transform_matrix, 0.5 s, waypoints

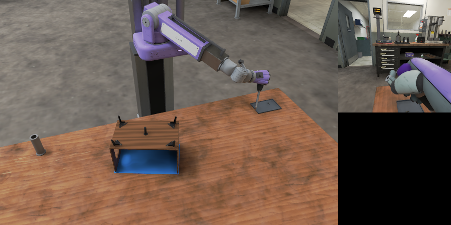R 432 505 153, -50 50 -71, 43 85 30, 0, tips 36 65 102, 19 32 73, 5 29 74, -8 26 69, -20 27 68. Base. Camera 1567 -364 1031, -74 20 -64, 29 96 -3
matrix: -0.755 0.428 -0.497 0.432 0.155 0.853 0.498 0.505 0.637 0.299 -0.710 0.153; gripper: 0.000; thumb: 0.036 0.065 0.102; index: 0.019 0.032 0.073; middle: 0.005 0.029 0.074; ring: -0.008 0.026 0.069; little: -0.020 0.027 0.068
base: 0.000 0.000 0.000

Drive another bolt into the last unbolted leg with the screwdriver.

matrix: -0.684 0.601 -0.413 0.511 0.233 0.717 0.657 0.433 0.691 0.353 -0.631 0.212; thumb: 0.034 0.069 0.100; index: 0.019 0.031 0.068; middle: 0.006 0.028 0.072; ring: -0.009 0.029 0.053; little: -0.017 0.027 0.053
